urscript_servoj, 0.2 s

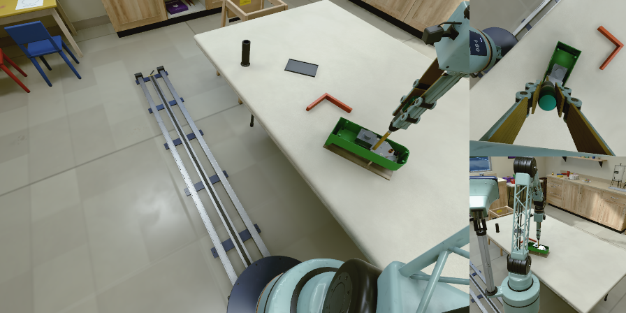R joints 26 11 129 1 42 -98, 481 -218 238, -1 1 -100, 95 -32 -1, 32. Torso joints 7. Base. Head 2 57. Camera 50 213 663, 55 2 -84, 4 -100 0
servoj([0.4482, 0.1876, 2.2460, 0.0091, 0.7275, -1.7056])
rq_move(208)
set_torso([0.007])
set_base([0.000, 0.000, 0.0000])
set_head([0.0435, 0.9886])

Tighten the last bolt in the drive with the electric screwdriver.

servoj([0.4491, 0.1790, 2.2398, 0.0087, 0.7428, -1.7058])
rq_move(255)
set_base([0.000, 0.000, -0.0001])
